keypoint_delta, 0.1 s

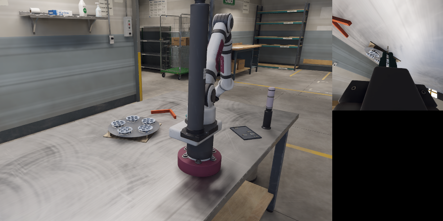R 110 416 1104, -67 72 18, 11 34 -93, 6. Camera 510, 0 33 94, 100 1 0

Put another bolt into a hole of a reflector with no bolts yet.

R463512508468468475467463482
